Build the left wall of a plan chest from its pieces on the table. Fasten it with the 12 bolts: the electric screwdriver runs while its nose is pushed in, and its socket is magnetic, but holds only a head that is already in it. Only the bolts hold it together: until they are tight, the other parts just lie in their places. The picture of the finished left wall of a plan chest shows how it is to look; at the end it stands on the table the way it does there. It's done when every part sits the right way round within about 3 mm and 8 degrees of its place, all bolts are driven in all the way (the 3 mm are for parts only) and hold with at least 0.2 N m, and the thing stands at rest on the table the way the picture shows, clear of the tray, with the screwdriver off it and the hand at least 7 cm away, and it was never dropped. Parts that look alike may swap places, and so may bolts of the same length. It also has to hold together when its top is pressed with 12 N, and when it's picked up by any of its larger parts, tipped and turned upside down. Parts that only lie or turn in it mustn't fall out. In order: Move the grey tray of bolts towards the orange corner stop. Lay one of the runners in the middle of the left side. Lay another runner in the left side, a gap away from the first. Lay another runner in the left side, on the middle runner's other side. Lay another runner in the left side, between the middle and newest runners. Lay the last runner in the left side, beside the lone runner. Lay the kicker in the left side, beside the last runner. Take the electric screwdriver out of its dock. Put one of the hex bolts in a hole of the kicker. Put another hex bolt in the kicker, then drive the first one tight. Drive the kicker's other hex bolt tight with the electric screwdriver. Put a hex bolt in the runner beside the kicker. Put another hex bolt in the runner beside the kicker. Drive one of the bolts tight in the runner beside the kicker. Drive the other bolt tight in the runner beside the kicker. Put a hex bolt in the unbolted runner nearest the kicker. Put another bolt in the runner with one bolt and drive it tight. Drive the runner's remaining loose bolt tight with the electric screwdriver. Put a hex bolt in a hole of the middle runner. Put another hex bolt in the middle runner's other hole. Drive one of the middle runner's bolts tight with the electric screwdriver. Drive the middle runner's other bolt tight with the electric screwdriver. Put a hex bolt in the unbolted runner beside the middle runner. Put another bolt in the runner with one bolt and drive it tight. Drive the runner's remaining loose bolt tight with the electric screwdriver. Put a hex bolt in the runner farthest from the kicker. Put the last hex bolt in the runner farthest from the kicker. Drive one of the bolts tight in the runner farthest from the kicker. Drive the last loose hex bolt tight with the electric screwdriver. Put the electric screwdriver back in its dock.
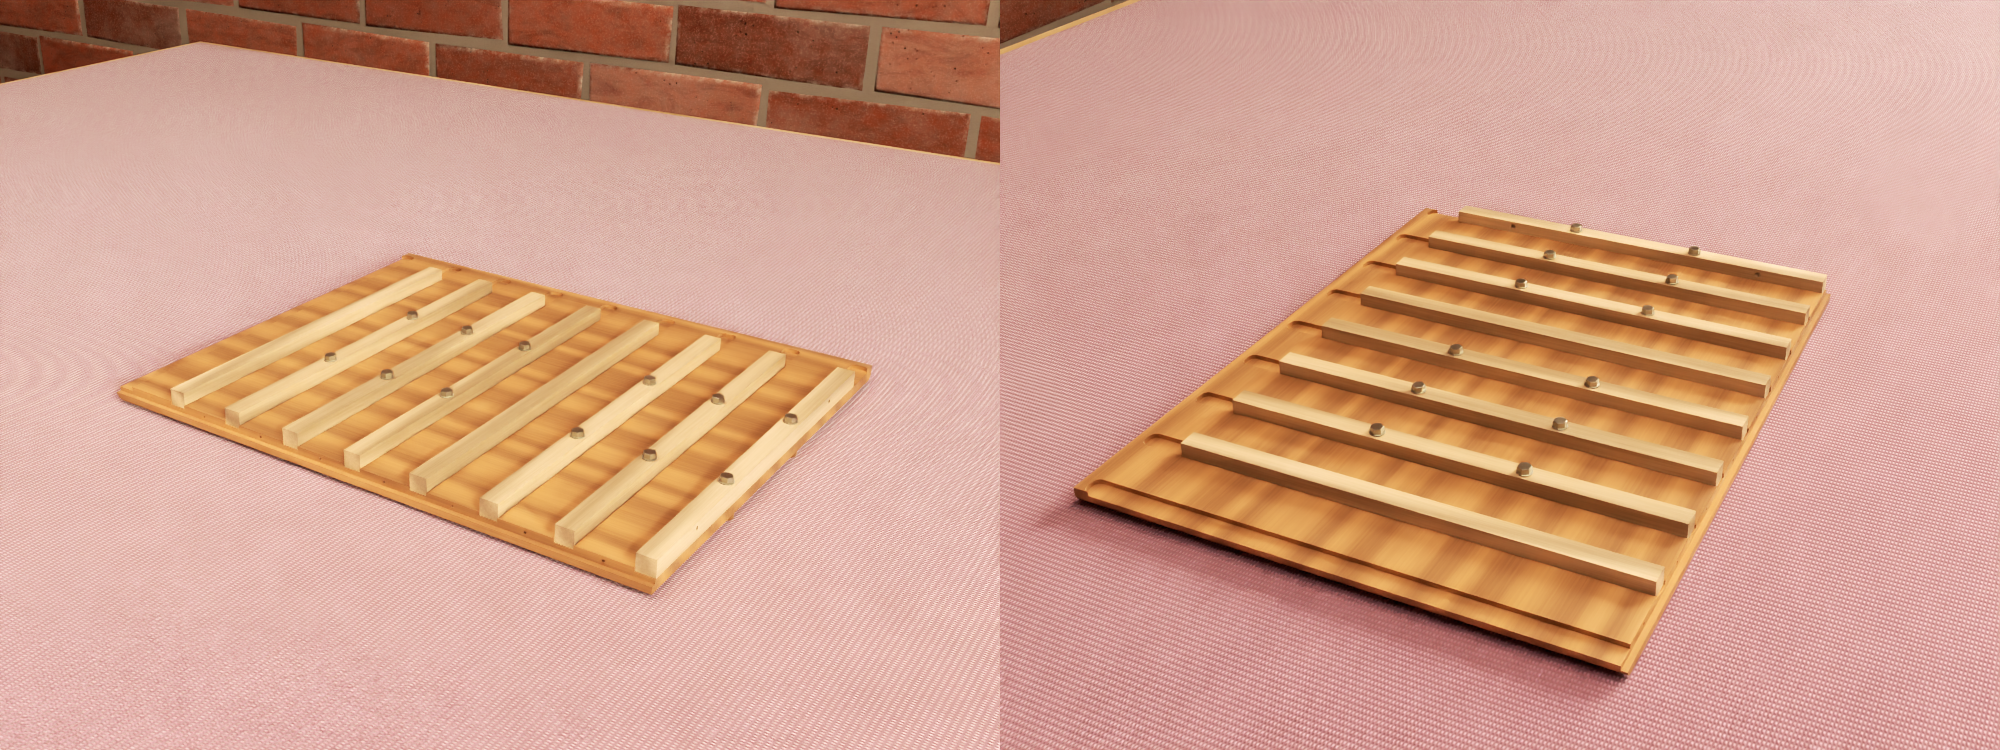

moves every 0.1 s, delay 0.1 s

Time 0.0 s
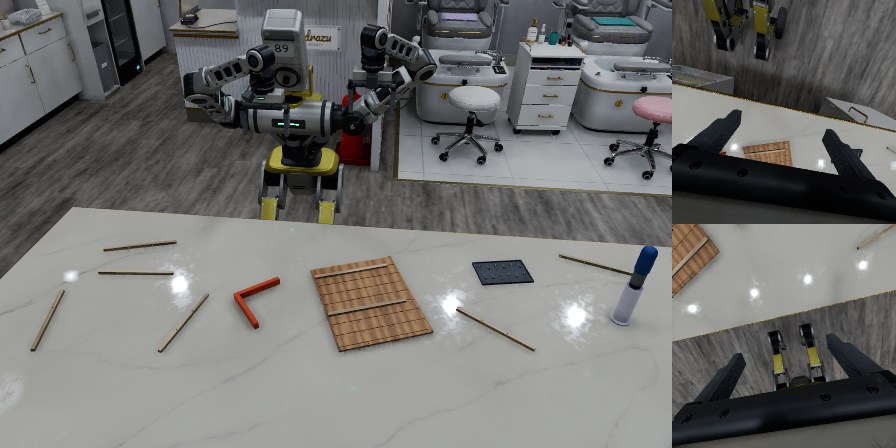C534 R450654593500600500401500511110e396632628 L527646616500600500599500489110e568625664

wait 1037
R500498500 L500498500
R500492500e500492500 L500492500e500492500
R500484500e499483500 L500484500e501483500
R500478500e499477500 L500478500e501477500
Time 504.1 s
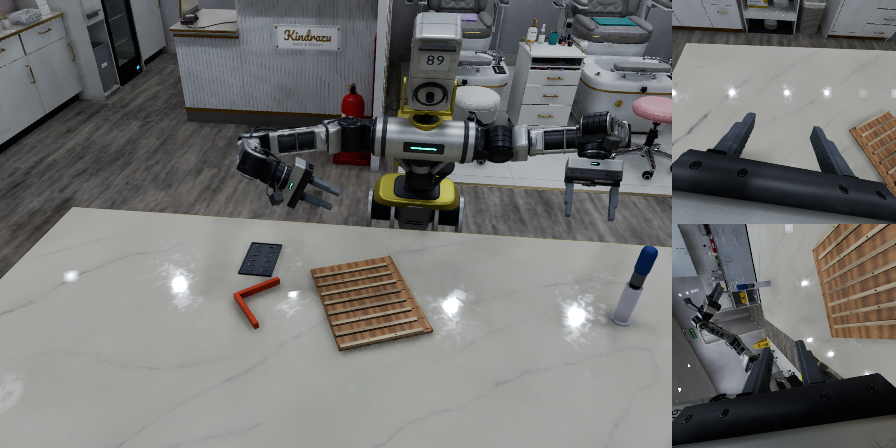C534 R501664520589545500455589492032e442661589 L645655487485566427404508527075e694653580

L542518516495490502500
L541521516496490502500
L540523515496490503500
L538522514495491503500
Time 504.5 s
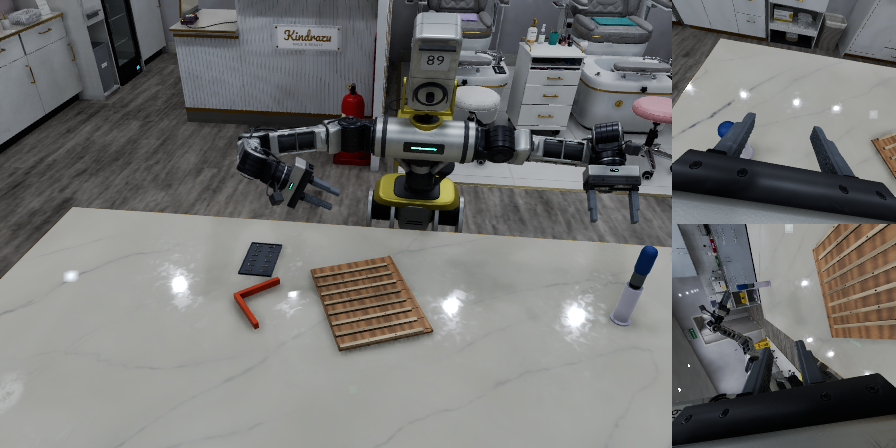C534 R501664520589545500455589492032e442661589 L664663494494560420401505511075e695674591

L536521512495492503500
L532521509496493503500
L525519504497494502500
L518515499498496501500
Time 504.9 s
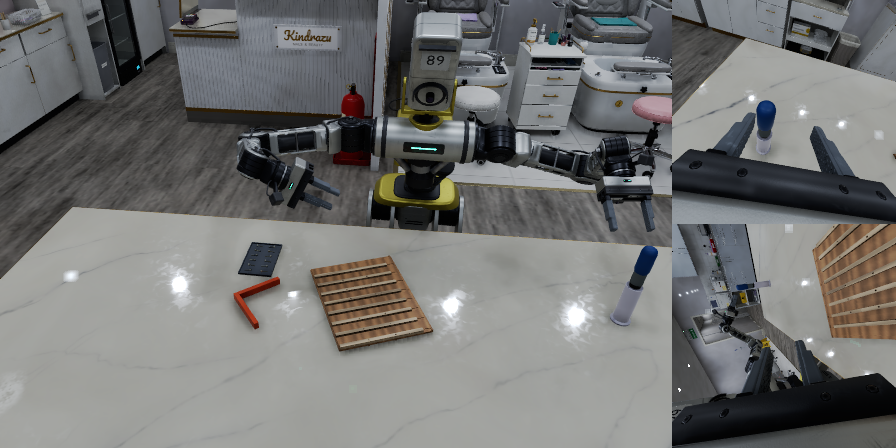C534 R501664520589545500455589492032e442661589 L679672499501554416400501499075e692687602

L512511496499498501500
L505508495
L501505496
hold
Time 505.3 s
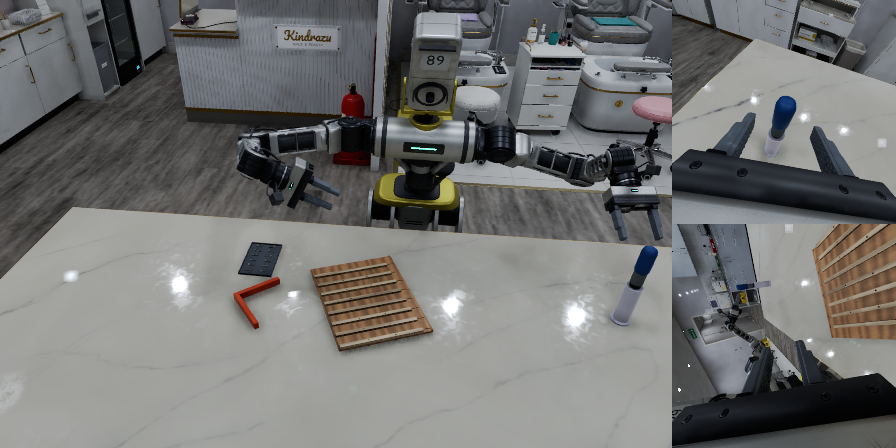C534 R501664520589545500455589492032e442661589 L683677497503553415400500497075e692688603

hold
hold
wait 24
L500500499
L501502496
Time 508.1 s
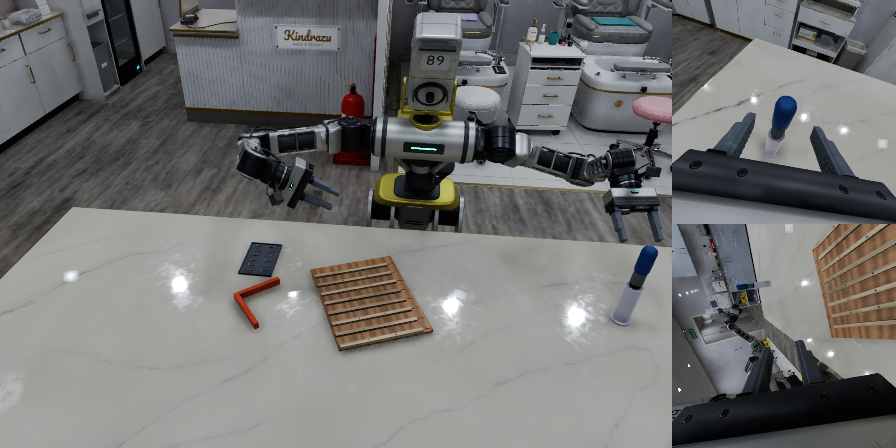C534 R501664520589545500455589492032e442661589 L683677497503553415400500497075e692688603

L501505493
L501509487e501498494
L501513480
L500515476e505483492
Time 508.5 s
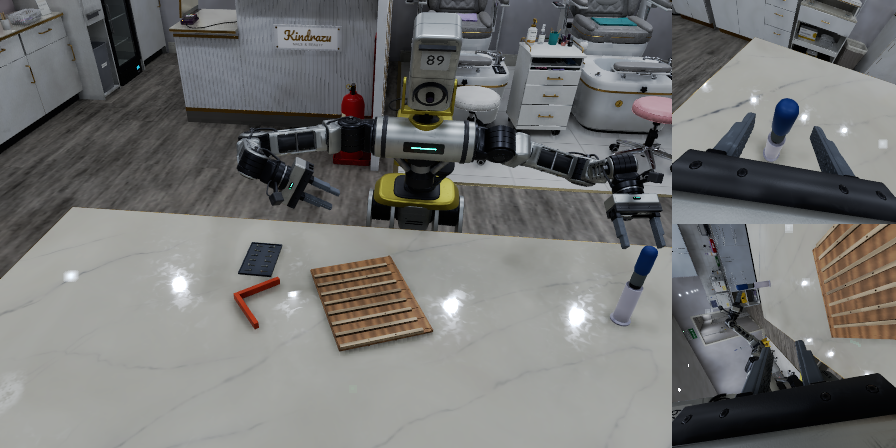C534 R501664520589545500455589492032e442661589 L684680491503553415400500497075e693686600

L500516476
L500512480
L500509485e503486493
L500505492
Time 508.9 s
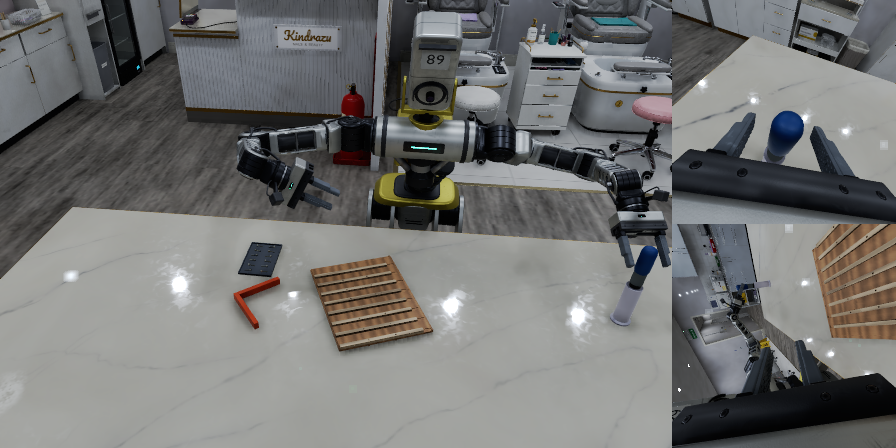C534 R501664520589545500455589492032e441660589 L684686482503553415400500497075e695678597

L500503497
hold
hold
L500500500500500499460
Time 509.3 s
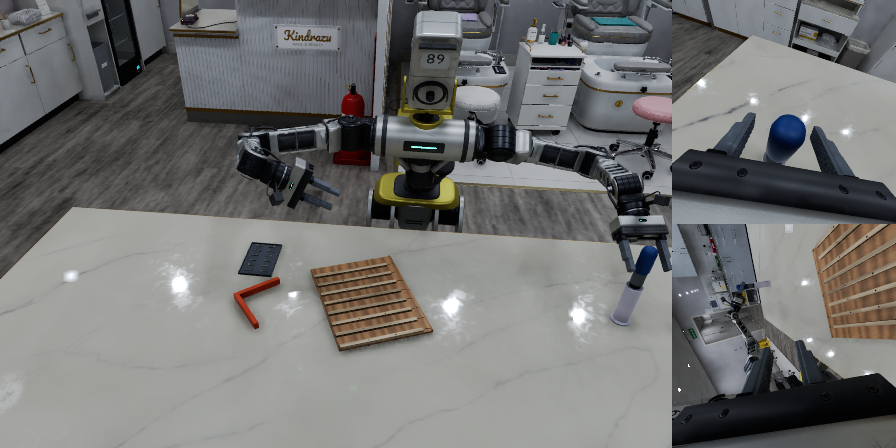C534 R501664520589545500455589492032e441660589 L684687481503553415400500497075e695677596

L500500500500500499460
L499500500500500500460
L499500500500500500465
hold
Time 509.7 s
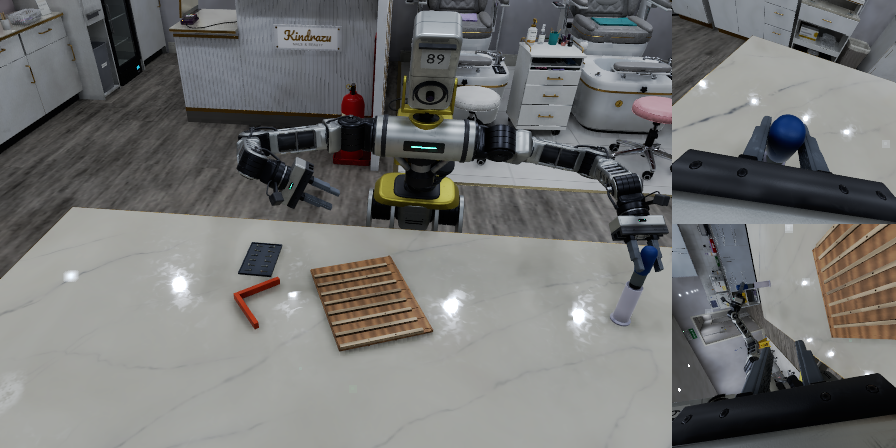C534 R501664520589545500455589492032e441660589 L684687481503553415400501497034e695677596

hold
L500500500
L500498500
L500495500
L501488500
L501479500
L500472500
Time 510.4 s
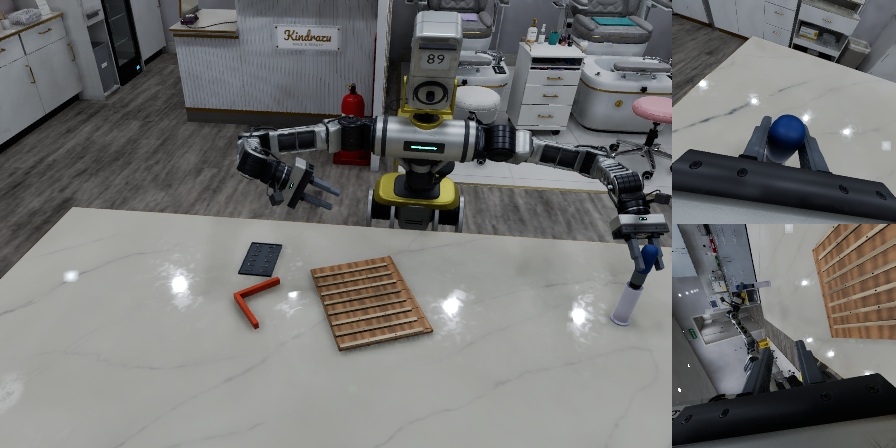C534 R501664520589545500455589492032e441660589 L684684481503553415400501497034e695676595

L499465500
L499458501
L500455501
L501460501
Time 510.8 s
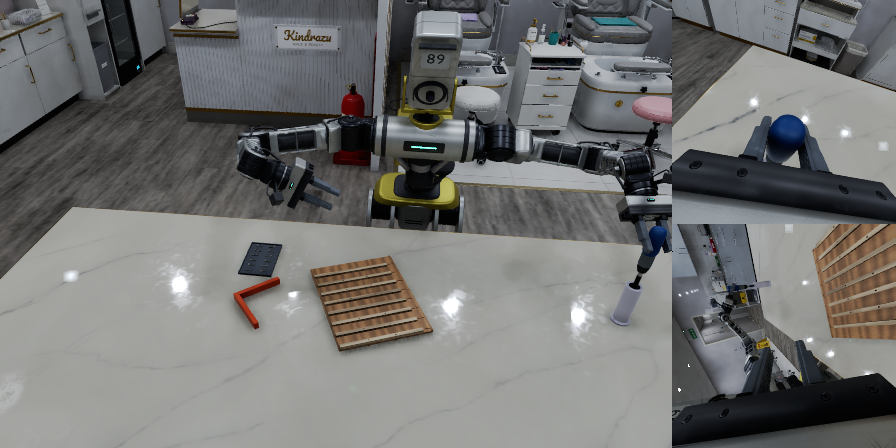C534 R501664520589545500455589492032e441660589 L684668481503553415400501497034e696669591

L500467500
L500476500
L499485500
L500493501
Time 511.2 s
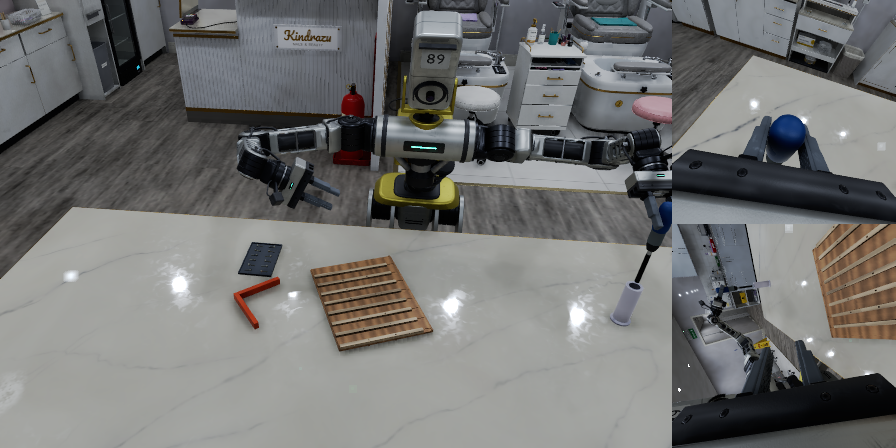C534 R501664520589545500455589492032e441660589 L684655481503553415400501497034e696665587

hold
hold
hold
hold
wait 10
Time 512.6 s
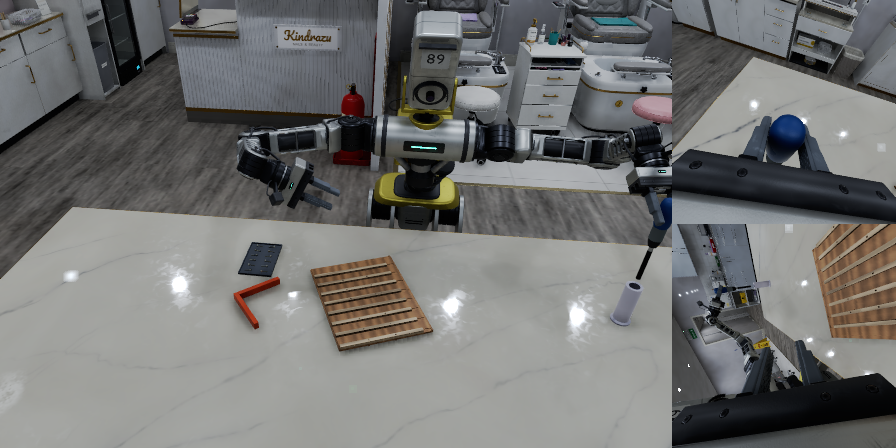C534 R501664520589545500455589492032e441660589 L684654482503553415400501497034e696665587

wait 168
R500500500501500500482 L499499500
R499500500503501501500 L495499498
R498500501505503502500 L489499496500501500500
R496500501509506504500 L481499493500502500500
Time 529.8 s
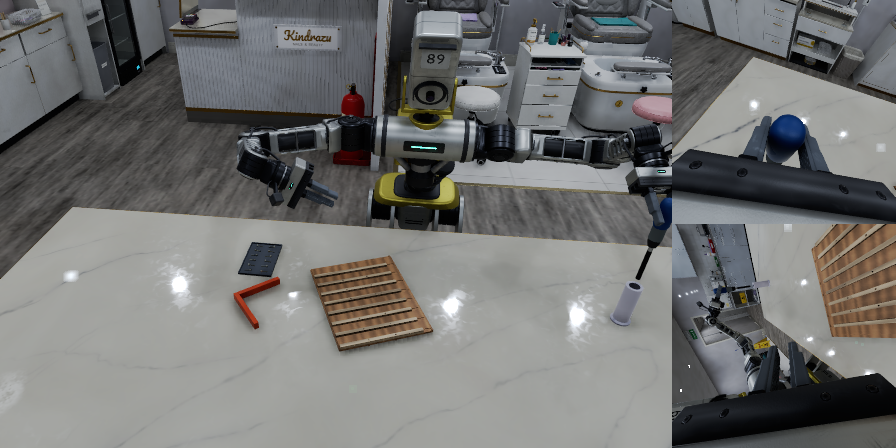C534 R501664520589546500454589496014e442660589 L682654481503553415400501497034e696663586

R494501502514508506500 L474501491500504500500
R492501502519511508500 L465502488500505500500
R491501503522514510500 L458503486501505500500
R489501503523516511500 L455502487501505500500
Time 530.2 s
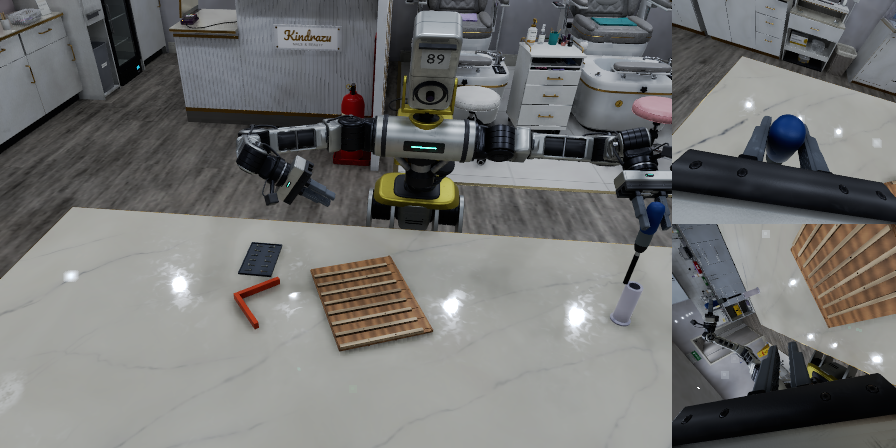C534 R498665521583555499447581523014e442657589 L669655476498553415400501503034e694657581

R489503504523517511500 L455502488500506500500
R489503504523519511500 L453502489500507500500
R489503504522520511500 L451502491500506500500e490479481
R488503504521520511500 L450502493500506500500
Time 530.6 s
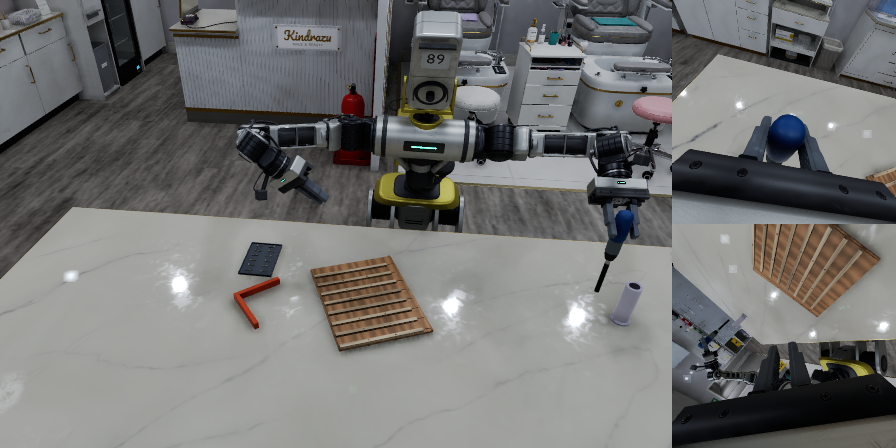C534 R493666522573569500447557563014e442654589 L649656470490554416401501512034e691649573

R488503504520521511500 L450502494500506500500
R489503504519522511500 L450506494500506501500
R489505505518523511500e500491503 L451507494500506501500e483482479
R488505505517524511500 L451506494500506500500
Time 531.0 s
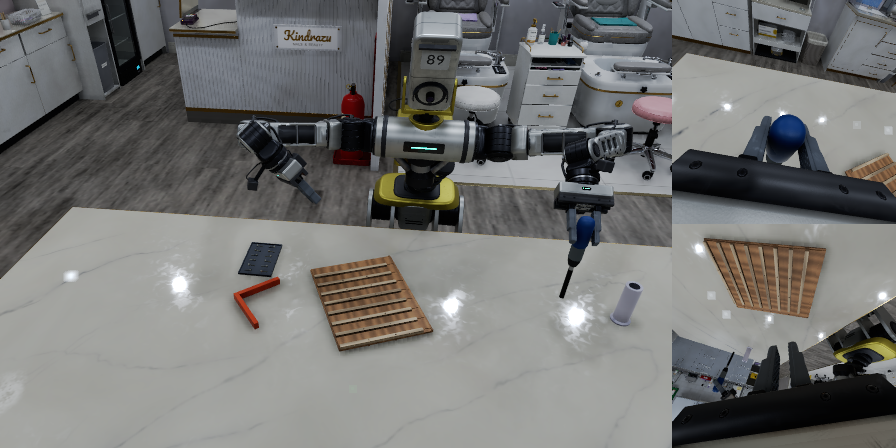C534 R488667524560580500465526590014e442651590 L627659467483554417402500520034e684641563

R487505505516524511500 L452504495499506500500
R487505505515525511500 L453505497499506500500
R488505506514525512500 L456505498500506500500e478487480
R489507506513526512500 L462504499500505500500
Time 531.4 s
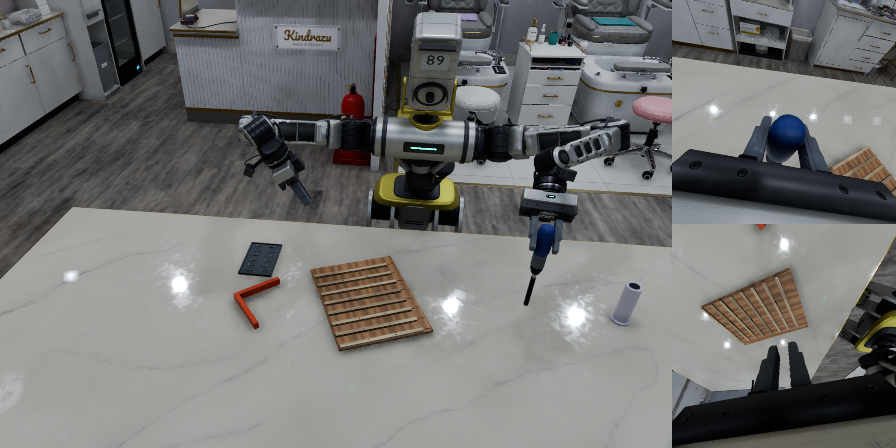C534 R482670526545589500499500600014e442648591 L606661465475553419404500529034e675635553

R489508506511527511500 L470503499499504500500
R489508506510527511500 L480502500
R489509506509527512500 L488501501500501500500
R490509506508528512500e500495504 L495500500500501500500
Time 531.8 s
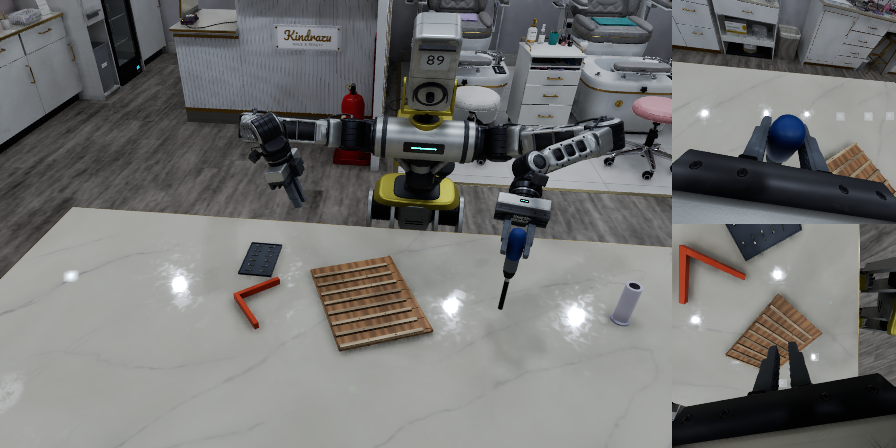C534 R477673529529596501540487591014e442648593 L594663465472553420406500533034e670633548

R490509506507528512500
R489510506506528512500
R488512506504529511500
R488513506502529511500
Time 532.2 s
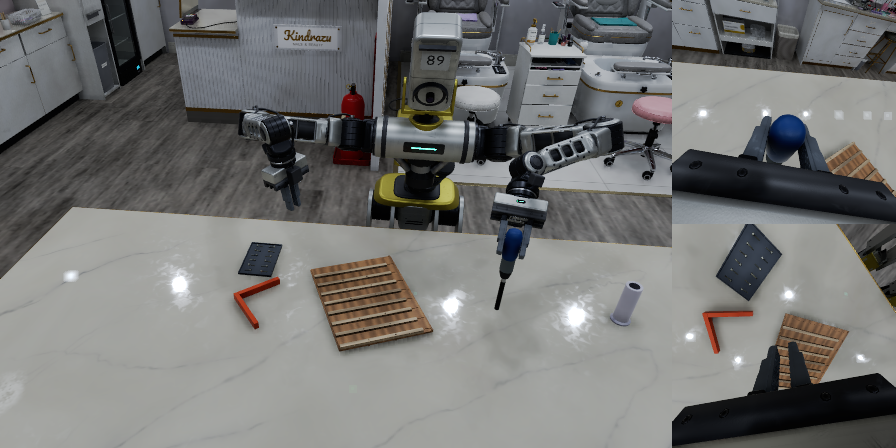C534 R473678531511599502576490564014e441647594 L593663464471553420406500534034e669633548

R488513506502529512500
R489514507501529512500
R490514507499529512500
R491516507498529512500e499500505
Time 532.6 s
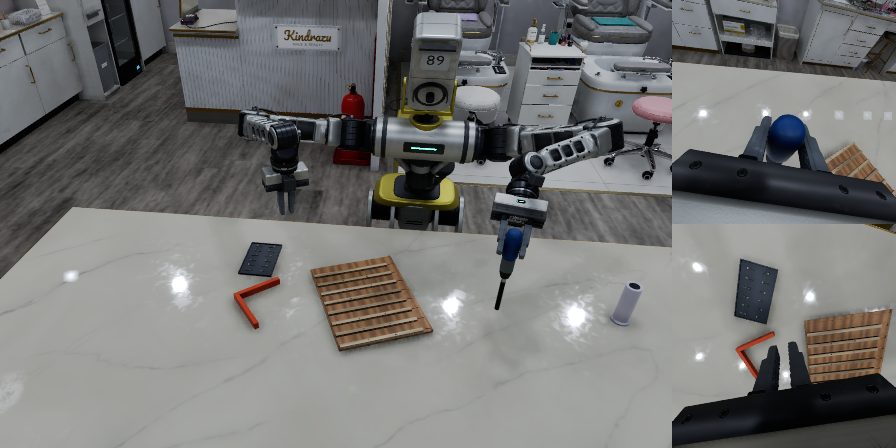C534 R468684534494600502597505525014e441648596 L593663464471553420406500534034e669633548

R491518507497528512500
R491518507495528512500
R490519508494528512500
R491518509493528511500
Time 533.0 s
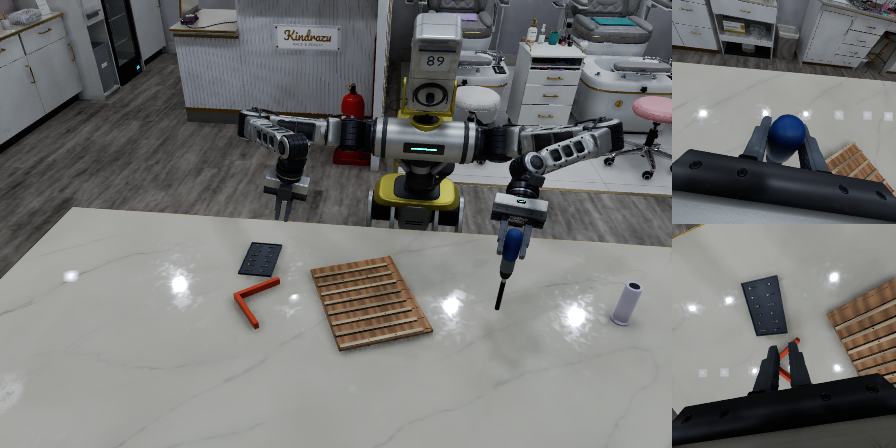C534 R463691537477597502595523481014e440650598 L593663464471553420406500534034e669634548

R491519509492528511500
R491519509490527512500
R491520509489527512500
R491520508488527512500
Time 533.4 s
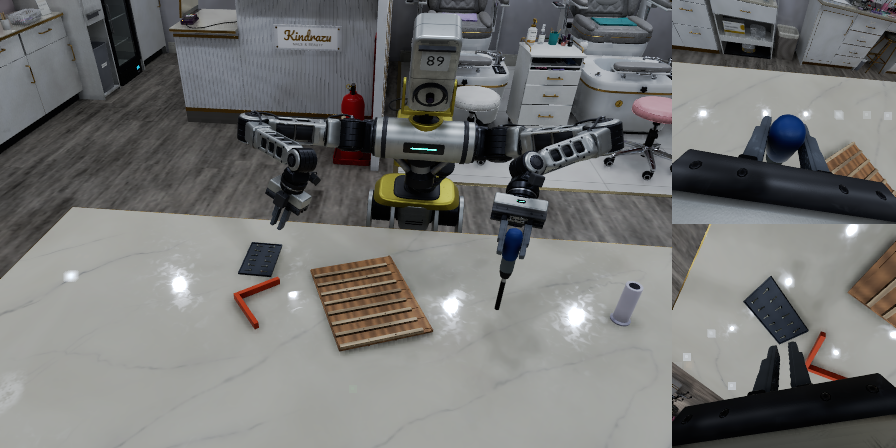C534 R460699541462593502578532446014e440652599 L593663464471553420406500534034e669634548

R490519508487526512500
R490519508486525512500e500503498
R491520509485524512500
R492521508484524512500
